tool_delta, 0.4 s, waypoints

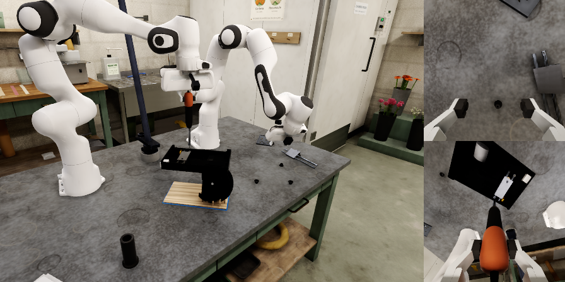R -86 246 961, 0 100 0, -93 0 -36, 34. L 364 541 1205, -24 90 37, 94 13 30, 74. Camera 649, 1 41 91, 100 -2 0

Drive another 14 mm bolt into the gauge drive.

R500500499500500500466 L507532504470503541500
